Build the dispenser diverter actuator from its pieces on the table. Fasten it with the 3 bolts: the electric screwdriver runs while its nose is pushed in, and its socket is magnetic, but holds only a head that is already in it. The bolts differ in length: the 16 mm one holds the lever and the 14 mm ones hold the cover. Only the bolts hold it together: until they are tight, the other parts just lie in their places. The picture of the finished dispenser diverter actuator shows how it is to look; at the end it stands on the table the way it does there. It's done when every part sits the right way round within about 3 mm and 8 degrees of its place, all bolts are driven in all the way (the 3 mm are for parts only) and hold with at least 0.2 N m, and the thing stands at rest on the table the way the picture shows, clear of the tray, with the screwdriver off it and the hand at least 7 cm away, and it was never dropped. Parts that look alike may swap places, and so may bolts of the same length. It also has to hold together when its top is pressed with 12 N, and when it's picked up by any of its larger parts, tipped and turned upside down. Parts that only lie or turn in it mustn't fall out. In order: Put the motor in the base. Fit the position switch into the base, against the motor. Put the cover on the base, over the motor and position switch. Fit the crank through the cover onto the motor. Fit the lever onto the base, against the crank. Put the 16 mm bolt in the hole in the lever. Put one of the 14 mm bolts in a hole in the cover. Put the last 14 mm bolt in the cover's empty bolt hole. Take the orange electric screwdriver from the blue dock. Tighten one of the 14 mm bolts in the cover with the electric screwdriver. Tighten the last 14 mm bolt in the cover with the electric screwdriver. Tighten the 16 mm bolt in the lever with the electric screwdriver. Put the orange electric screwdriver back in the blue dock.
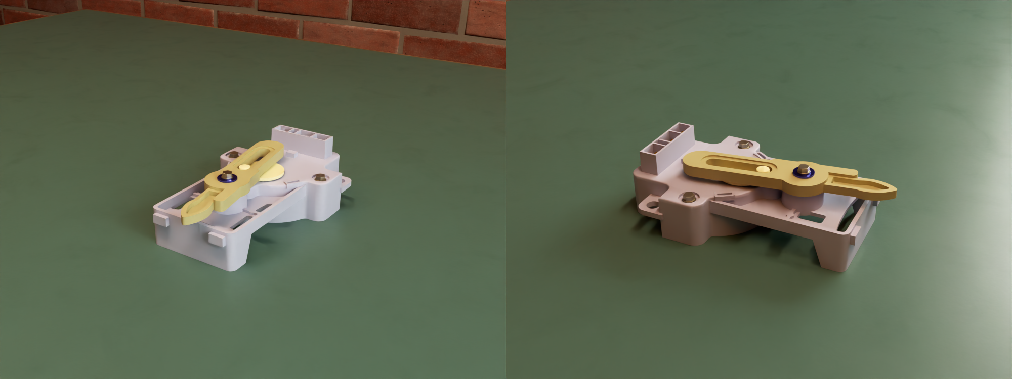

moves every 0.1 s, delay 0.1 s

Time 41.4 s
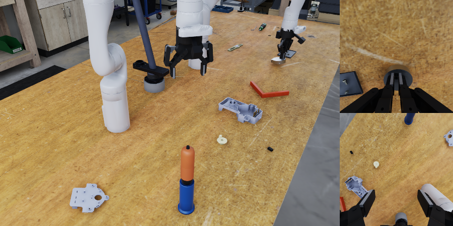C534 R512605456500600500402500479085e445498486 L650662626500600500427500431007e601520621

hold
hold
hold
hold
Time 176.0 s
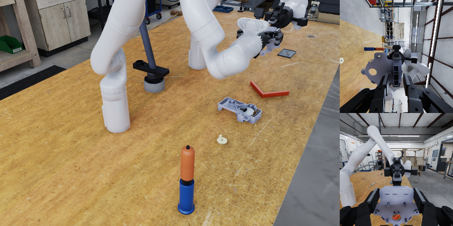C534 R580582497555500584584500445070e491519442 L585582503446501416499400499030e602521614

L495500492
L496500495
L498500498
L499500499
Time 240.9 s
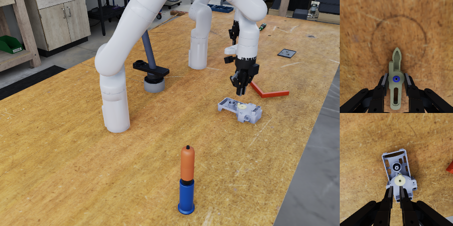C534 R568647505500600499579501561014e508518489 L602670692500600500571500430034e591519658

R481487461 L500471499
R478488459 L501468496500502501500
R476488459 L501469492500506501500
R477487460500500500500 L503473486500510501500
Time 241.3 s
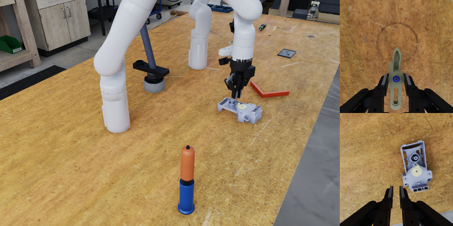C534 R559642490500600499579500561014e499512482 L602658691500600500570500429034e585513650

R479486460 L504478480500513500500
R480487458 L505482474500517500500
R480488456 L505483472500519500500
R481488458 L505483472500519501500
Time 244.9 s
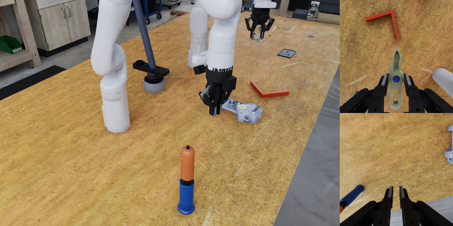C534 R533627441500600499579500561014e474503468 L600622589500600500400500510034e544498623

L487508475500519500500
L488508474499519500500
L489508474499519500500
L489508475500519500500
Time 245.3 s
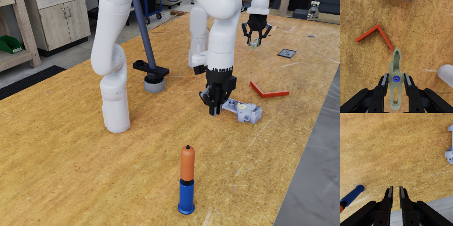C534 R533627441500600499579500561014e474503468 L595626579500600500407500537034e548499621

L489508475500519500500
L488508475500519500500
L488508474499519500500
L487508473499519500500
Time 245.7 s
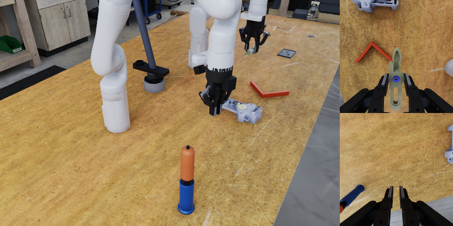C534 R533627441500600499579500561014e474503468 L590629568500600500421500561034e553500617

L487509473500519500500
L488509474500519500500
L488509474500519500500
L487509474500519500500
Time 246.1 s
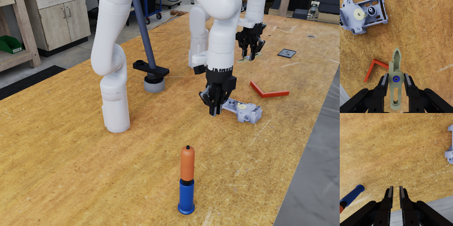C534 R533627441500600499579500561014e474503468 L584633557500600500441500581034e559501610

L487509474500519500500
L488508475499519500500
L488508475499519500500
L488507474499519500500
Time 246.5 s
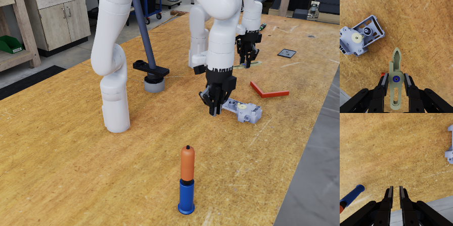C534 R533627441500600499579500561014e474503468 L579637546499600500466500594034e564504603

L487507474500519500500
L487507474500519499500
L487508475500519499500
L487508475500519500500
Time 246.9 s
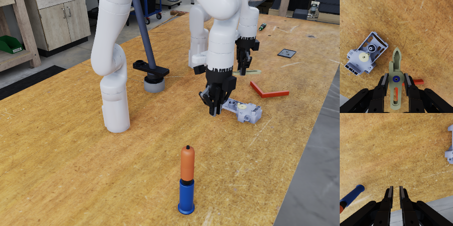C534 R533627441500600499579500561014e474503468 L573640535500600500494500600033e568508594

L488508476500519500500
L488509475500519500500e505511477
L488509474499519500500
L489509475500518500500
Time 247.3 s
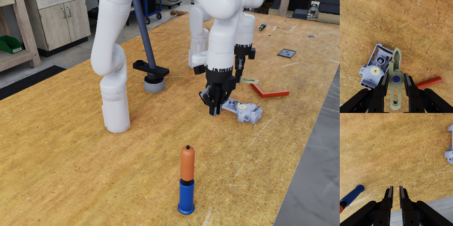C534 R533627441500600499579500561014e474503468 L568644525500600500522500597034e571513585

L490510477500516500500
L492515482500513500500
L494519488499509499500
L496520494499505500500
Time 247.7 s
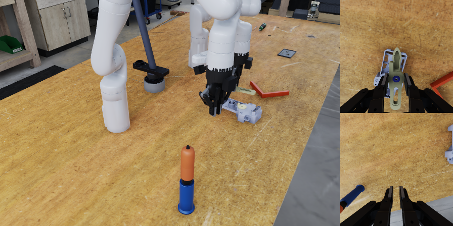C534 R533627441500600499579500561014e474503468 L563648516500600501545500589034e574519575

L498517498
L501513501
L501509501
hold
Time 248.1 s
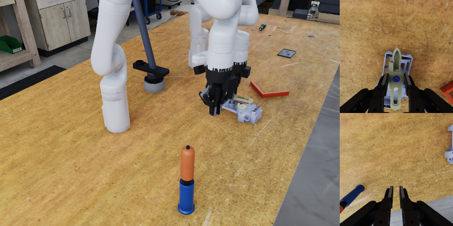C534 R533627441500600500579500561014e474503468 L562656514500600500549500587034e575522570

hold
hold
hold
L500500499500501500500
hold
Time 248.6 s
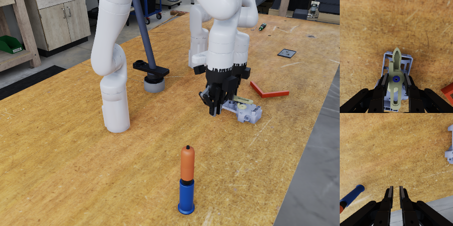C534 R533627441500600500579500561014e474503468 L562657514500600500549500587034e575523570

hold
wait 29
L500501500
L500502500500499500500
L501503499
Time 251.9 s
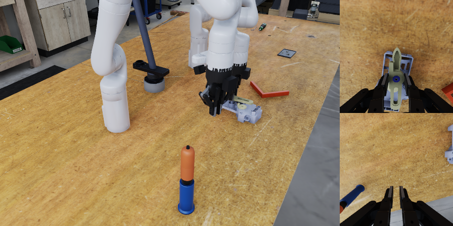C534 R533627441500600500579500561014e474503468 L562657514500600500549500587034e576523570

L501503499500499499500
L500503498
L499502499500499500500
L501503499
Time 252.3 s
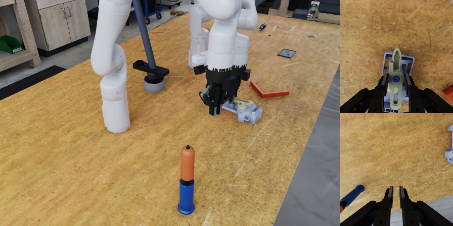C534 R533627441500600500579500561014e474503468 L562658513500600500548500588034e575523568

L501504499
L500504500
L499502499
hold
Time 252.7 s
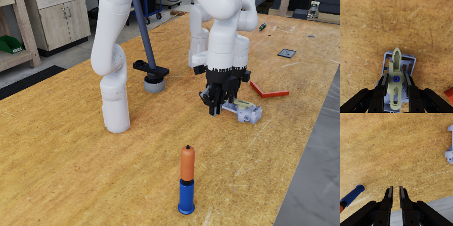C534 R533627441500600500579500561014e474503468 L563660513500600500547500588034e576524568

L501501499
L501501501
L501501502
hold
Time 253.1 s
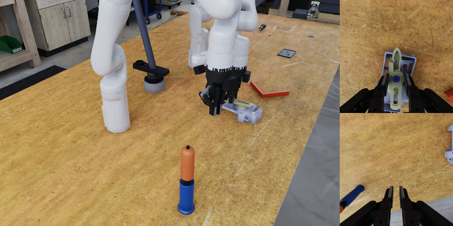C534 R533627441500600500579500561014e474503468 L563660513500600500547500588034e576524567

L499500501
L499500500
L499501499
L501501499
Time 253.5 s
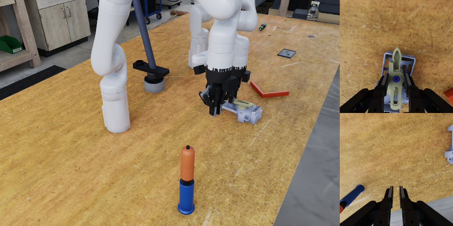C534 R533627441500600500579500561014e474503468 L563660513500600500547500588034e576524568

L502502500
L501502501
hold
L499501500
hold
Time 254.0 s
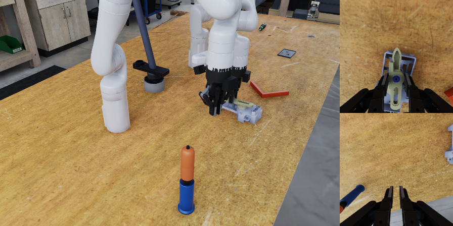C534 R533627441500600500579500561014e474503468 L563660513500600500547500588034e576524568

L499502500
L500502500
hold
L500503500
L500503501500499500500
hold
L500504501500501500500
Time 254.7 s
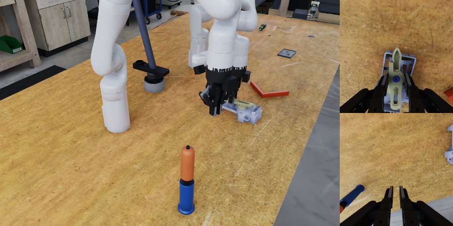C534 R533627441500600500579500561014e474503468 L563660513500600500547500588034e575524567

L500504501500503500500
L500504500500501500500
L500504500500498500500
hold
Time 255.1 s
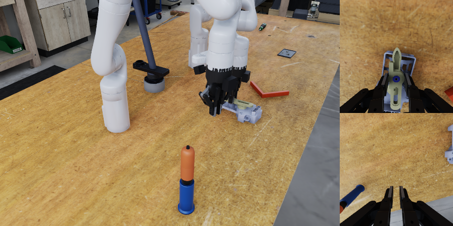C534 R533627441500600500579500561014e474503468 L563660513500600500548500587034e575524567

L500504500500500500500
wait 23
L500503501
L499500502
L499498503499499500500
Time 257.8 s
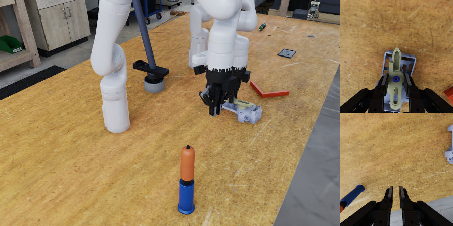C534 R533627441500600500579500561014e474503468 L563660513501600500547500588034e575524567

hold
hold
L500501500
L499503500
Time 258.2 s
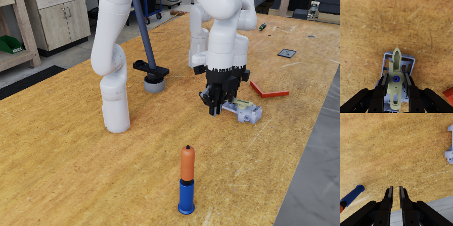C534 R533627441500600500579500561014e474503468 L562659514501600499547500588034e575523568

L500502499
L501501499
L502501500
L501501501
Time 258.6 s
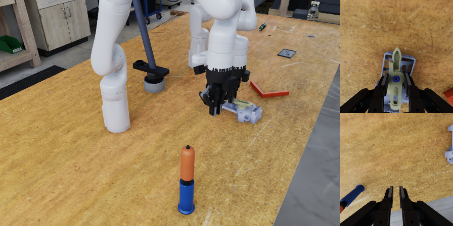C534 R533627441500600500579500561014e474503468 L562660514501600499547500588034e575524568

L500501501
L499501501
L499501500
L500501499
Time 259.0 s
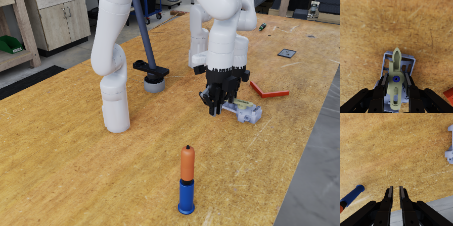C534 R533627441500600500579500561014e474503468 L563660514501600499547501588034e575524568

L502501499
L502501500
L500501501
L498500501
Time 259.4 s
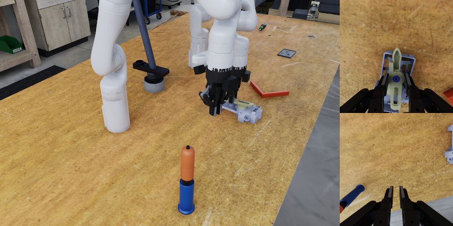C534 R533627441500600500579500561014e474503468 L563660514500600499547500588034e575524568

L498499500
L498500499
L499500499
L499501500
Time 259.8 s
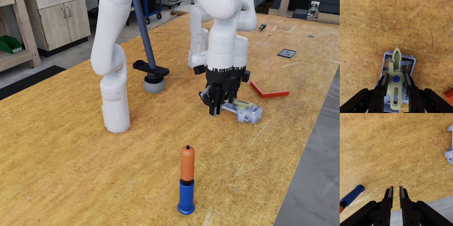C534 R533627441500600500579500561014e474503468 L563660514501600499547500589034e575524568

L500502500
L500502500500501501500
L500501500500502501500
hold
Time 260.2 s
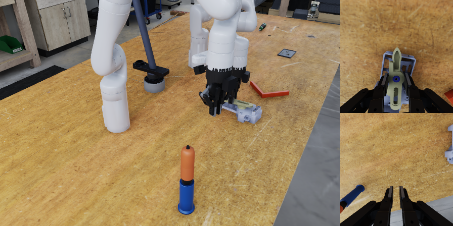C534 R533627441500600500579500561014e474503468 L563661514500600499547501588034e575524567

L500500500500498500500
L500501500500496500500
L500500500500499500500
L500500501500502500500
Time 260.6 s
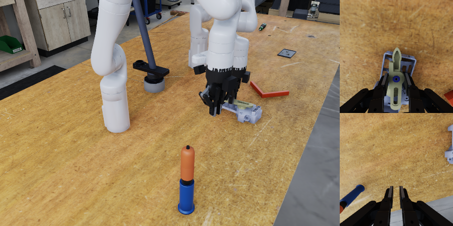C534 R533627441500600500579500561014e474503468 L563661514500600499545501589034e576524567

hold
hold
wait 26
L500501500
L500502500501499500500
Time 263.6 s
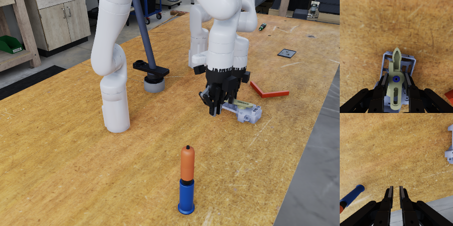C534 R533627441500600500579500561014e474503468 L563661514500600499547501588034e576524568

L500503501
L500503501
hold
L500501501500500500514
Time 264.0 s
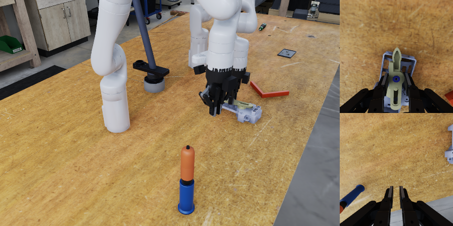C534 R533627441500600500579500561014e474503468 L563662514500600500546500589034e576525567

L500500501500500500508
hold
L501500499
hold
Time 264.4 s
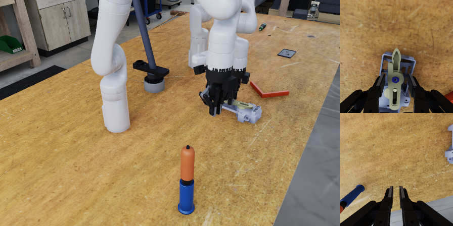C534 R533627441500600500579500561014e474503468 L563662514500600500546500589046e576525567

hold
hold
L499498500
L499496500
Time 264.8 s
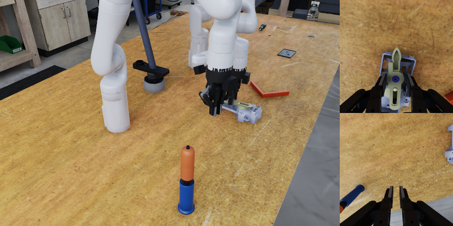C534 R533627441500600500579500561014e474503468 L563662514500600500546500589042e576525567

L499492499
L499488500
L500482500
L500479500
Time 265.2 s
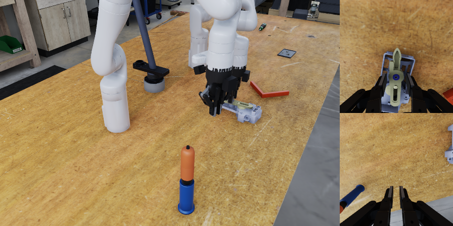C534 R533627441500600500579500561014e474503468 L562659514500600500546500589042e575524568

L500478499
L499481500
L501486500
L502493501
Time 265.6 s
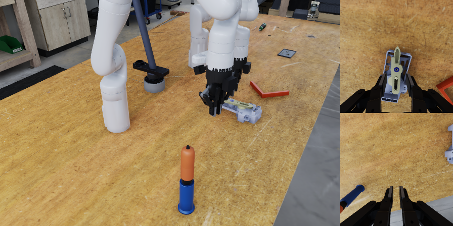C534 R533627441500600500579500561014e474503468 L562650514500600499546500589042e574520574

L501497500
hold
hold
L500500500
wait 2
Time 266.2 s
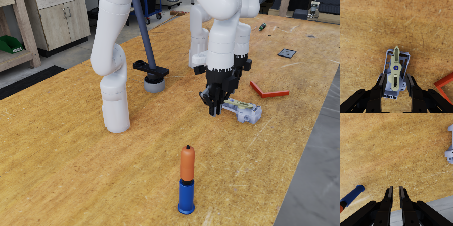C534 R533627441500600500579500561014e474503468 L563648514500600500546500589042e574519575

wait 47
L501500501500499500468
L502500503500498500500
L505500506500494500500
L508500511500490500500
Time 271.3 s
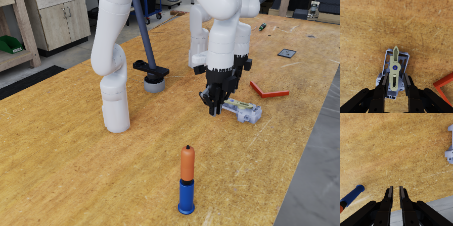C534 R533627441500600500579500561014e474503468 L563648515500600500544500590021e574519575

L512500517500486500500
L514500521500484500500
L516500523500482500500
L515500524500481501500
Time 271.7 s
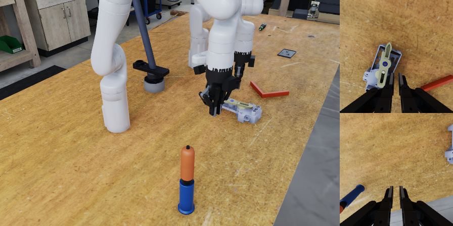C534 R533627441500600500579500561014e474503468 L568648522500600500525500597009e574516580

L516499525500481501500
L515499525500481500500
L515499524500481500500
L515499522500481500500
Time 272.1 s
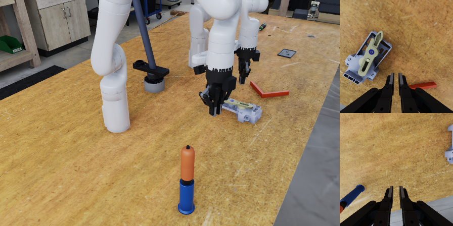C534 R533627441500600500579500561014e474503468 L575648532500600500497500600009e573512587

L516499522500481500500
L515500522500482500500
L515500523500482500500
L515500525501481500500
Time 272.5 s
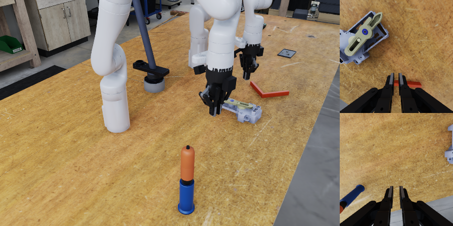C534 R533627441500600500579500561014e474503468 L582648542500600500469500595009e572510593

L516499525500481500500
L516499526500481500500e494494512
L515499525500481500500
L515499525500482500500
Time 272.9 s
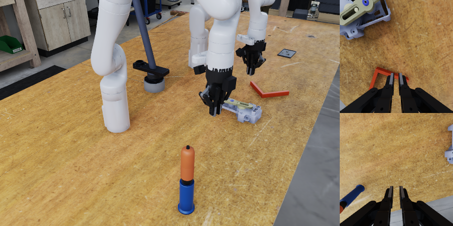C534 R533627441500600500579500561014e474503468 L589648552500600500444500583009e570507598

L516500524500482500500
L517500524500481500500
L516500523500481500500
L516500524500481500500
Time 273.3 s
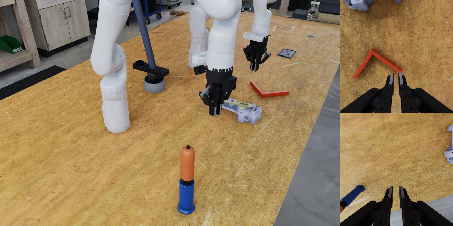C534 R533627441500600500579500561014e474503468 L596648562500600500423500564009e570506603

L515501525500481500500
L516501525500481500500
L515500524500481500500
L515499524501482500500
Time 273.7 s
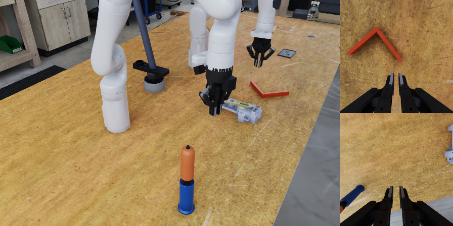C534 R533627441500600500579500561014e474503468 L603648572500600499408500540009e570505607

L515500525501482500500
L516500523500481500500
L516501523500481500500
L516500523500481500500
